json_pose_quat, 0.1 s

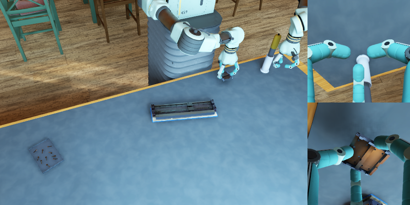R 344 107 49, 0 0 -100, 100 2 0, 43, tips 0 -18 142, 34 14 146, -32 11 146. L 480 332 140, 0 0 -100, 7 -100 0, 27, tips 0 22 132, 19 -11 132, -19 -11 132. Base. Camera 1216 -636 986, -63 24 -73, 36 93 0
{"right": {"position": [0.344, 0.107, 0.049], "rotation": [0.001, -0.701, -0.713, -0.002], "gripper": 0.043, "thumb": [0.000, -0.018, 0.142], "index": [0.034, 0.014, 0.146], "middle": [-0.032, 0.011, 0.146]}, "left": {"position": [0.480, 0.332, 0.140], "rotation": [0.001, 0.999, 0.035, 0.000], "gripper": 0.027, "thumb": [0.000, 0.022, 0.132], "index": [0.019, -0.011, 0.132], "middle": [-0.019, -0.011, 0.132]}, "base": [0.000, 0.000, 0.000]}

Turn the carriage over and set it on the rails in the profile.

{"right": {"position": [0.345, 0.107, 0.053], "rotation": [0.001, -0.707, -0.707, -0.001], "gripper": 0.029, "thumb": [0.000, -0.014, 0.140], "index": [0.008, 0.007, 0.138], "middle": [-0.006, 0.006, 0.137]}, "left": {"gripper": 0.028, "middle": [-0.019, -0.011, 0.131]}}
